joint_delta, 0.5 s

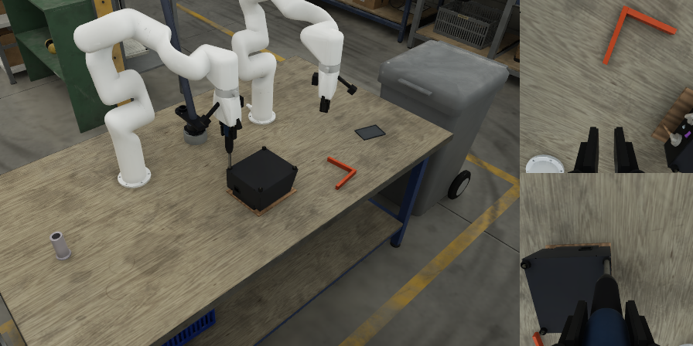R joints 2 -22 32 127 11 72 118, 363 -91 278, 1 0 -100, -100 0 -1, 34. L joints 7 -19 -3 131 -1 67 33, 440 308 259, 2 -1 -100, 49 -87 1, 14. Camera 1377 -847 1172, -57 50 -65, 66 75 1

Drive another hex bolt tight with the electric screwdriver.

R500497499501502500499466
